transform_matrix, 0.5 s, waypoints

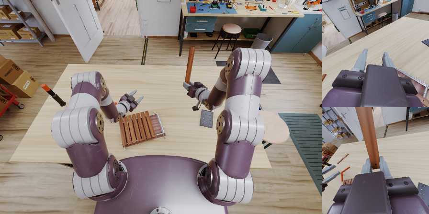R 570 -141 1114, 84 39 -38, 34 -92 -20, 26. L 547 156 1036, 85 -44 -30, -53 -76 -38, 46. Base. Camera 14 2 1708, 55 1 -83, 2 -100 0
right matrix: 0.426 0.343 0.837 0.570 -0.034 -0.919 0.394 -0.141 0.904 -0.196 -0.380 1.114; gripper: 0.026
left matrix: 0.062 -0.526 0.848 0.547 -0.481 -0.760 -0.437 0.156 0.875 -0.381 -0.300 1.036; gripper: 0.046
base: 0.000 0.000 0.000

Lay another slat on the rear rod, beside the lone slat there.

right matrix: 0.715 0.361 0.599 0.530 -0.346 -0.563 0.751 -0.067 0.608 -0.744 -0.277 1.096; gripper: 0.016
left matrix: -0.461 -0.735 0.498 0.476 -0.373 -0.348 -0.860 0.081 0.805 -0.582 -0.113 0.993
